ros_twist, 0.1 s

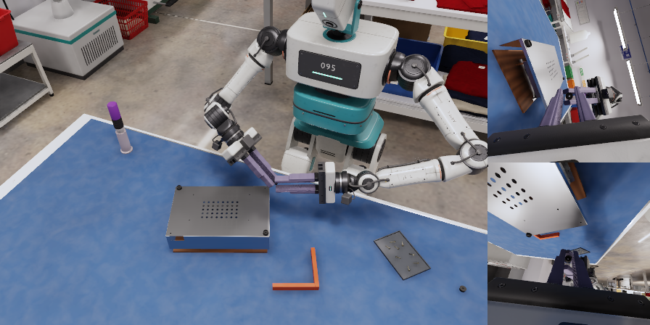R 471 -36 161, 11 78 -61, -99 12 -3, 16. L 478 -8 165, 40 -91 -9, -4 -12 99, 27. Base. Camera 1268 360 1111, -61 -38 -70, -49 87 -5

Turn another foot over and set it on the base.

right_twist: {linear: {x: 0.001, y: -0.037, z: -0.006}, angular: {x: -0.05, y: -0.01, z: 0.05}}
right_gripper: {position: 0.013}
left_twist: {linear: {x: 0.006, y: 0.036, z: 0.003}, angular: {x: -0.04, y: 0.01, z: 0.00}}
left_gripper: {position: 0.026}
cmd_vel: {linear: {x: 0.000, y: 0.000}, angular: {z: 0.00}}
